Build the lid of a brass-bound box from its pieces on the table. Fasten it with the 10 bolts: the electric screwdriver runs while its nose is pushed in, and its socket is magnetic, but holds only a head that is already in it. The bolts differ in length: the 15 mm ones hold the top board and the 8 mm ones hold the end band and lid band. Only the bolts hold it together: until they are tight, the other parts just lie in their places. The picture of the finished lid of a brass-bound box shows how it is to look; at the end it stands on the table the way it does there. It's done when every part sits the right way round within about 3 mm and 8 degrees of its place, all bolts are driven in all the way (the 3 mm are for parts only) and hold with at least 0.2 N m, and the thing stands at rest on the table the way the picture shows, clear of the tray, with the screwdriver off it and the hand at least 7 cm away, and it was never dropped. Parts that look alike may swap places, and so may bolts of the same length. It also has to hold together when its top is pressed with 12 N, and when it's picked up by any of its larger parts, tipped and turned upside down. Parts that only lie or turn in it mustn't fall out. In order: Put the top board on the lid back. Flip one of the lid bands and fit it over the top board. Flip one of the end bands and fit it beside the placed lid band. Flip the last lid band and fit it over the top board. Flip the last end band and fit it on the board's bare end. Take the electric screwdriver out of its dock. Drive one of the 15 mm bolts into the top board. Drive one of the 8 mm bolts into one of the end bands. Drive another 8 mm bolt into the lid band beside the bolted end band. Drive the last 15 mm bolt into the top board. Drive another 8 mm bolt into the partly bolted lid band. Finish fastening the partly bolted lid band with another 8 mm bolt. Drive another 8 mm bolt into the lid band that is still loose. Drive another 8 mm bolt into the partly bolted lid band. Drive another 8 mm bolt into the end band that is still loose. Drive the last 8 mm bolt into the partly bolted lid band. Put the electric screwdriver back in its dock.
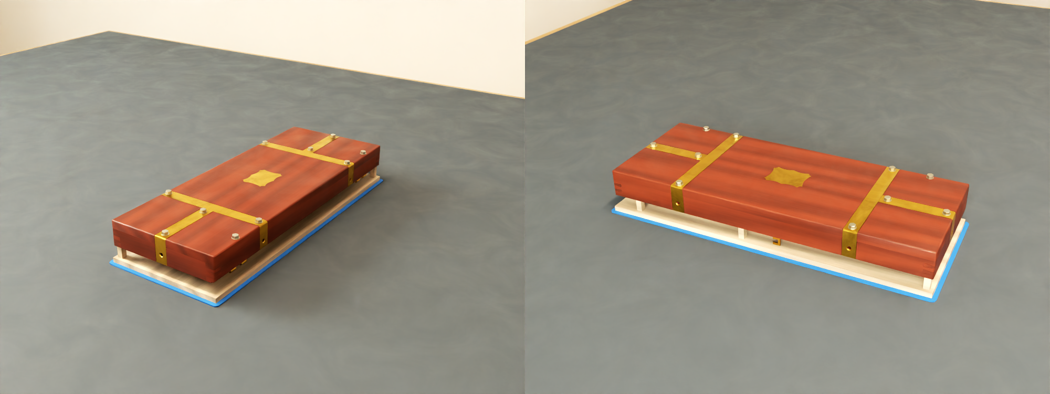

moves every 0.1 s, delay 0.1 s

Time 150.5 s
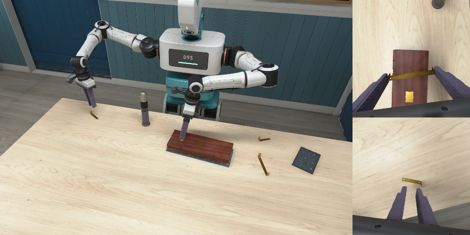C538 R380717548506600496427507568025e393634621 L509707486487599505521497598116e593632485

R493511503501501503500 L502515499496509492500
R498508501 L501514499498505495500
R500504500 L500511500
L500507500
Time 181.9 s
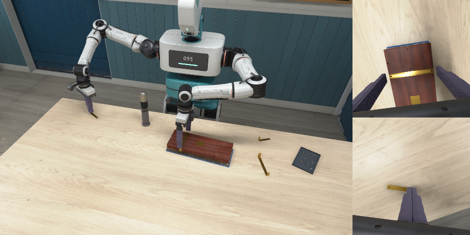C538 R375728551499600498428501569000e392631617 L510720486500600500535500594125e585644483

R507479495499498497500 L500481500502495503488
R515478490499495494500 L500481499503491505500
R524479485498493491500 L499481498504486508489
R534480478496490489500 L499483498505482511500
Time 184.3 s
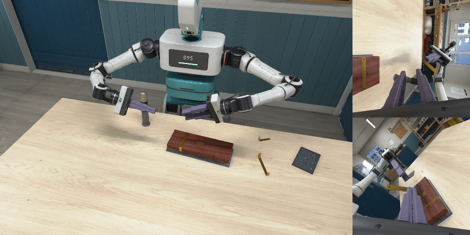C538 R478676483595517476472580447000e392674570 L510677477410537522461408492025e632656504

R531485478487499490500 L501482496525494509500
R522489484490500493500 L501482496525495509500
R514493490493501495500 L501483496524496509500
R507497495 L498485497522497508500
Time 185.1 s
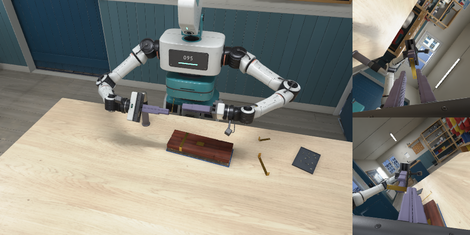C538 R491670473597498476484571431000e403686557 L508665475403501523484426434025e632664506

L493499502
L496500501
hold
hold
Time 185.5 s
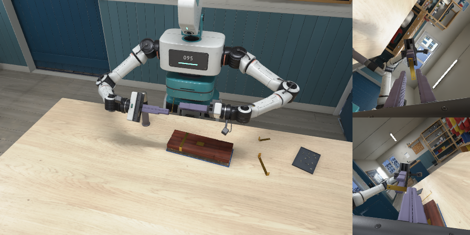C538 R491670473597498476484571431000e403686557 L505665476402500522485428433025e631665505

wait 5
L499500500
L496500501
L492499501
L488499502500501501500
L486499502
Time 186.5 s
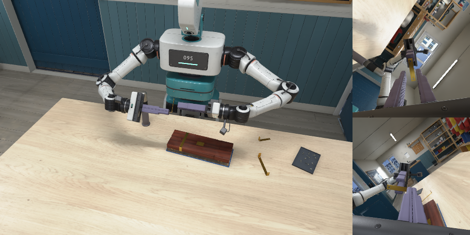C538 R491670473597498476484571431000e403686557 L503664476402500522485428433025e630665504

L486500502
L489499501
L494499501
L497500500501500500475
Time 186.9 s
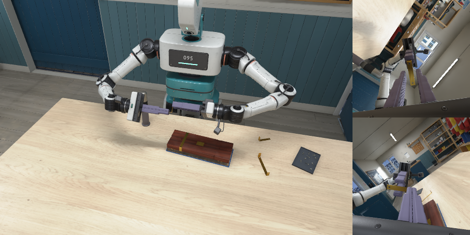C538 R491670473597498476484571431000e403686557 L497664477403499523485428433025e626666501

hold
hold
hold
hold
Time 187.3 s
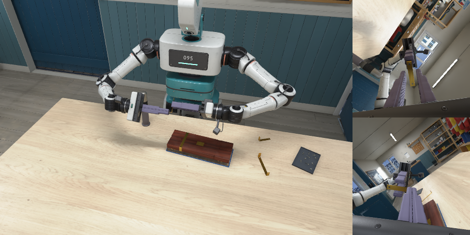C538 R491670473597498476484571431000e403686557 L497664477403499523485428432015e626666501

hold
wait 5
Le499509502
hold
hold
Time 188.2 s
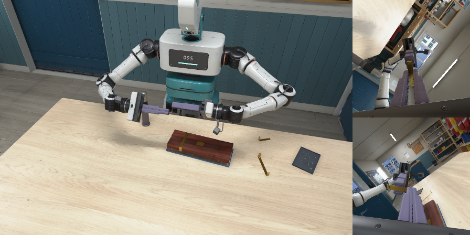C538 R491669473597498476484571431000e403686557 L497664477403499523484428432011e626667501

hold
hold
hold
R499500500500500500514
R499500500500500500513
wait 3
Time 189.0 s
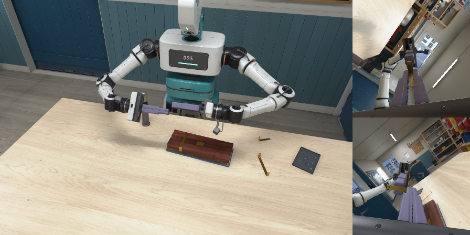C538 R491669473597498476484571431000e403686557 L497664477403499523485428432011e625668501

hold
hold
R499500501 L502500500
R496500501 L503500500
R492500502 L505501499499500500500
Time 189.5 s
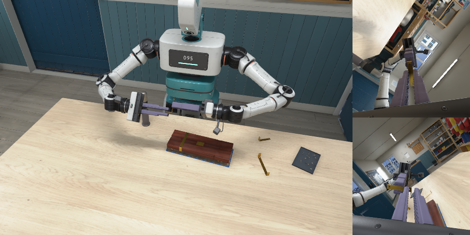C538 R491670473597498476484571431013e402686558 L497664477403499523485428432011e626668501

R487499503 L507502498498500499500
R481497505 L508503499496500498500
R474494506 L508505500492501497500
R466493508 L505509501487502496500
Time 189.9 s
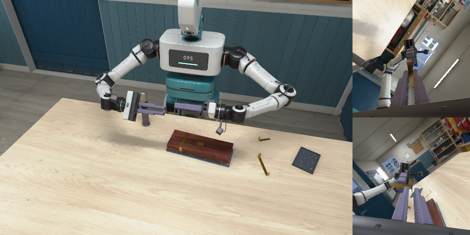C538 R485669474597498476484571431013e400685560 L500665476403501523484426435011e627667503

R461494510 L502512502482502494500
R457498511 L500514504479503492500
R457501512 L498516505477504491500
R462504510 L497517505476505491500
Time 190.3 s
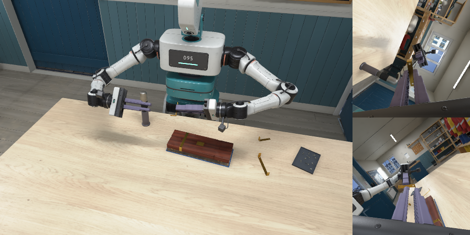C538 R468667479597498475484571431013e396682567 L501670477404516524475414456011e628664502

R470506507 L497517504475506491500
R481506504 L498517504476507491500
R490505503 L498517505477509491500
R496502502 L499517505477510491500
